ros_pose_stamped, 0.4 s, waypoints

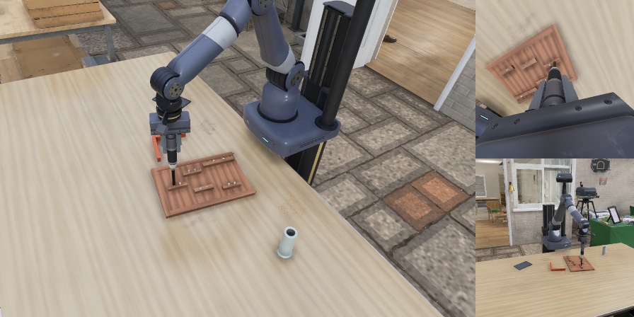R 549 86 950, 0 0 -100, 94 -34 0, 30. Base. Camera 844 817 1641, -44 -59 -68, -84 54 8
pose: {position: {x: 0.5486, y: 0.0859, z: 0.9496}, orientation: {x: 0.819, y: 0.574, z: 0.001, w: 0.000}}
gripper: {position: 0.0297}
base: {forward: 0.0000, left: 0.0000, turn_left: 0.000}

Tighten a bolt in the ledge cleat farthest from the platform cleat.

pose: {position: {x: 0.5475, y: 0.0862, z: 0.9432}, orientation: {x: 0.819, y: 0.574, z: 0.000, w: -0.001}}
gripper: {position: 0.0008}
base: {forward: 0.0001, left: -0.0001, turn_left: 0.000}
